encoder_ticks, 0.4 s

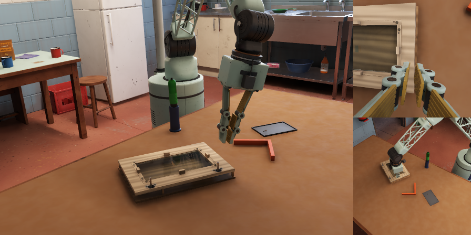R joints 93 42 90 -18 51 12, -91 -837 112, -23 4 -97, 97 -6 -23, 11. Torso joints 5. Base. Camera -535 -1809 574, 26 90 -35, 95 -30 -5
3105,2530,3069,1848,2623,2185,11,5,0,0,2048

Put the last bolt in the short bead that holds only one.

3028,2535,3094,1742,2692,2179,11,5,0,0,2048
